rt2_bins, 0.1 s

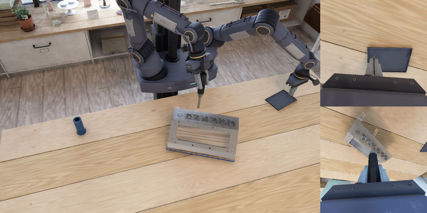R 456 -20 311, 34 15 -93, -39 92 1, 28. L 395 555 42, 0 0 -100, 21 -98 0, 2. Base. Camera 1204 -411 1092, -64 17 -75, 27 96 -1

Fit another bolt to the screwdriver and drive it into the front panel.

0 128 128 128 128 128 128 255 128 128 133 128 128 128 255 128 128 128
